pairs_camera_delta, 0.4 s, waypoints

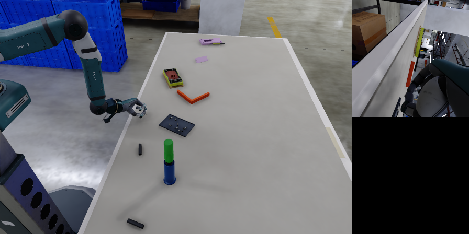R -145 -18 1175, 83 51 23, 27 -73 63, 0, tips 17 38 106, 19 52 107, 7 44 64. Base. Camera 1551, 0 -75 -66

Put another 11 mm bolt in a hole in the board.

position x=-2 y=-3 z=-4 rotation rx=+14.7 ry=-4.3 rz=+23.7 grip=+1 thumb thumb_x=+1 thumb_y=+2 thumb_z=-2 index index_x=+0 index_y=-3 index_z=-1 middle middle_x=+0 middle_y=+0 middle_z=+0 | base forward=+0 left=+0 turn_left=+0.0
